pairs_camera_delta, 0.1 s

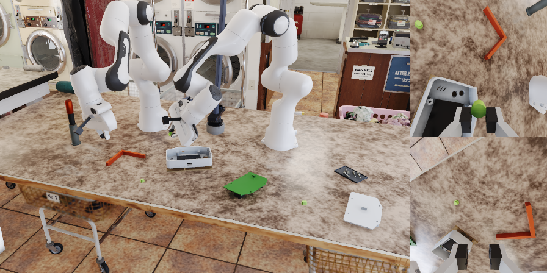R -410 -3 1386, 25 90 37, -72 -9 69, 22. L -141 -17 1479, -65 56 51, -34 -82 46, 15. Camera 808, 0 -90 -44

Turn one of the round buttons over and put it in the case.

R: position x=-20 y=+8 z=-8 rotation rx=+2.0 ry=-7.3 rz=+8.0 | L: position x=-1 y=+4 z=+14 rotation rx=-11.2 ry=+12.2 rz=+0.3 grip=-5
